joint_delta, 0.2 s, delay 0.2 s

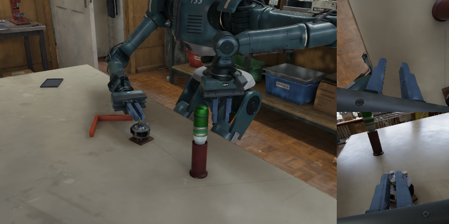R joints 44 15 -73 87 -84 18 -55, 440 176 71, 18 96 -20, 98 -17 5, 11. L joints 77 96 -83 129 -93 84 -82, 298 390 108, -1 0 -100, 90 -44 -1, 24. Torso joints 329. Base. Camera 926 1011 499, -54 -75 -40, -81 58 0

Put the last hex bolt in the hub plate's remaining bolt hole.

R497496503494504503492497 L500498500503495503505500
